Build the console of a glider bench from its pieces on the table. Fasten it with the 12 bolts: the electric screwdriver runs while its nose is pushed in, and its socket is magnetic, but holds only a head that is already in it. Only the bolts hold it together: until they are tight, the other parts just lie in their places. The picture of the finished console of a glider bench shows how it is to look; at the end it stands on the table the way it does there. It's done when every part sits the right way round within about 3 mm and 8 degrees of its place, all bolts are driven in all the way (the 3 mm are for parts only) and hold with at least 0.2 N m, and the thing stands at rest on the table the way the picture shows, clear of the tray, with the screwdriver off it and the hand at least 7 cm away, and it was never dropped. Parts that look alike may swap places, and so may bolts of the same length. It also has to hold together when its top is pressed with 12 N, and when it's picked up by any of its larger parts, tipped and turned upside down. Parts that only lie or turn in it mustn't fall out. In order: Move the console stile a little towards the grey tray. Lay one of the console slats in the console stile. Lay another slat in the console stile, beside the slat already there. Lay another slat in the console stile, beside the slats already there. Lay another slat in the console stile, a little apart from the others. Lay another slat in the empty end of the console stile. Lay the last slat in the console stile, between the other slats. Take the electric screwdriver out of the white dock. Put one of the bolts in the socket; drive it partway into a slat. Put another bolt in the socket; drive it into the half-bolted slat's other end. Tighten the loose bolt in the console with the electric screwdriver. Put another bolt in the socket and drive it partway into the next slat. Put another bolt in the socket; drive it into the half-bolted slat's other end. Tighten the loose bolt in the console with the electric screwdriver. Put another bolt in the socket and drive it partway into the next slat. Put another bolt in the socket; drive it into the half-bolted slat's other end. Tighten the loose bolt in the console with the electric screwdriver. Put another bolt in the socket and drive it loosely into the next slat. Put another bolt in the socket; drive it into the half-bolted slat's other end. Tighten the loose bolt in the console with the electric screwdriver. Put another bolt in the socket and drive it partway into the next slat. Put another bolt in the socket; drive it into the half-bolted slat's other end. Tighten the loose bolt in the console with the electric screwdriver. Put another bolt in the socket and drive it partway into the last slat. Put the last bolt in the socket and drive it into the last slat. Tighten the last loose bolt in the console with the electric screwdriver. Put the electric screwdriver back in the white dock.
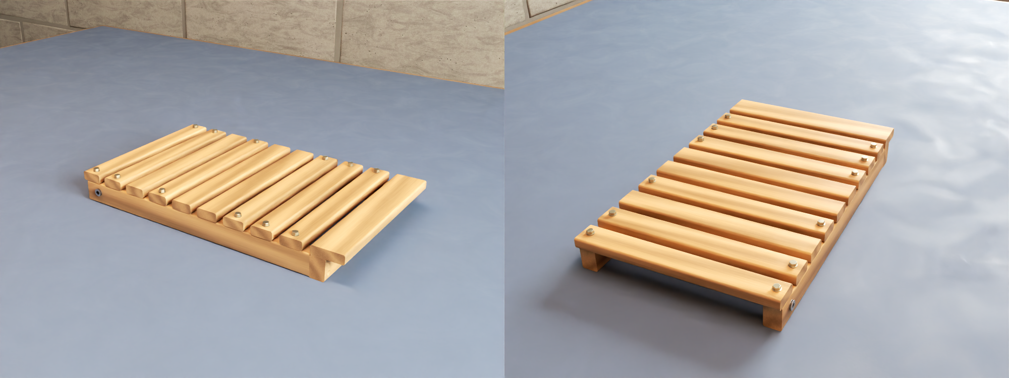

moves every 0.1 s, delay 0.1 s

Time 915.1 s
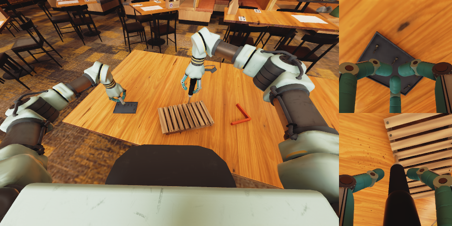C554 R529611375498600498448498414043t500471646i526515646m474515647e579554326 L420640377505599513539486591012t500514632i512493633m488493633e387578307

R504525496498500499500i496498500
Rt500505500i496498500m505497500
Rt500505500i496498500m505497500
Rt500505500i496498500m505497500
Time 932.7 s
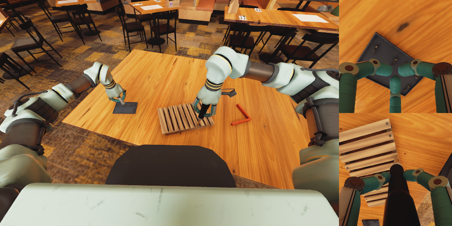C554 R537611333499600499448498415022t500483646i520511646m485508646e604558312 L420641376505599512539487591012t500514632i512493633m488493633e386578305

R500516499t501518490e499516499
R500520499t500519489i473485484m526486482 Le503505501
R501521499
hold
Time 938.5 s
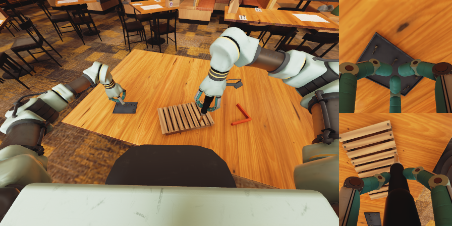C555 R537599333499600499448498414022t500483646i523509646m487508646e603552312 L420641376505599513539486591012t500514632i512493633m488493633e386579305

hold
hold
hold
Rm525487482
hold
Rt500519490
hold
hold
hold
Rm525488482
Ri472486483
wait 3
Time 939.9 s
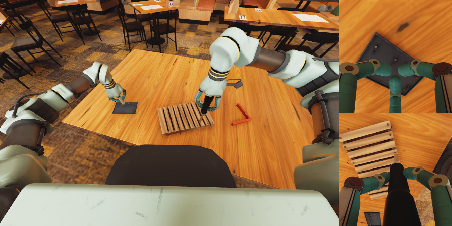C555 R537599333499600499448498414022t500483646i523508646m487509646e603552312 L420641376505599513539486591012t500514632i512493633m488493633e386579305

hold
hold
hold
hold
Rm525487483
hold
hold
hold
hold
hold
hold
hold
hold
hold
hold
hold
hold
hold
hold
hold
hold
hold
hold
hold
hold
hold
hold
hold
hold
hold
hold
hold
Ri471486483
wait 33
L501505500
L503516503
L504523503
L503525502501500499500
L502519501
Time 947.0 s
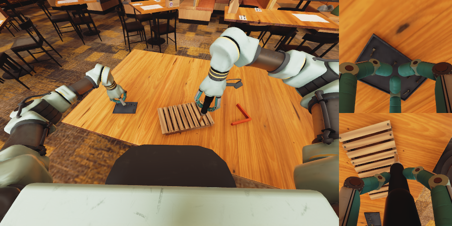C555 R537599333499600499448498414022t500483646i523508646m487509646e603552312 L421646377505599512539487591012t500514632i512493633m488493633e389582305

L501514499
L501509499
L501507499
L500505499
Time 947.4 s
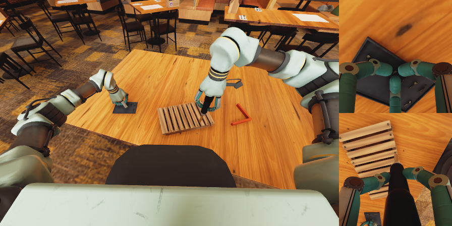C554 R537599333499600499448498414022t500483646i523508646m487509646e603552312 L421651377506599513538485591011t500514632i512493632m488493632e389585305

hold
Lm499500501
R500498500
Lt500495500i497502501m503502501
hold
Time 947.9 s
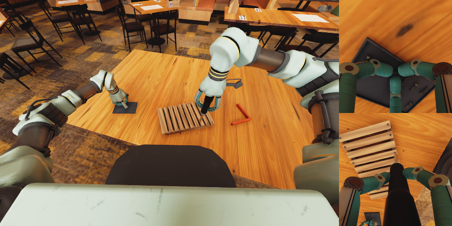C554 R537599333499600499448498414022t500483646i523508646m487509646e603552312 L421652378506599513538485591011t500514632i511493631m489494631e389585305

Lt500495500i497502501m503502501
Lt500495500i497501501m503501501
Lt500499499i500500501m500500501
Lt500498497i498501498m502501498
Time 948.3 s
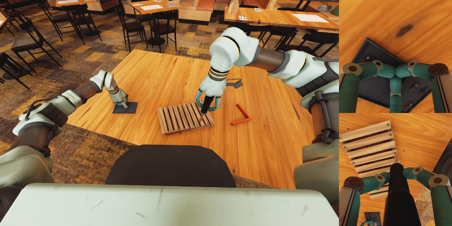C554 R537599333499600499448498414022t500483646i523508646m487509646e603552312 L421652378506599513538485591002t500508633i508495632m492495632e390585305

Li497502497m503502497
Lt500498498i497501498m503501498
hold
Lt500497499i497502499m504502499
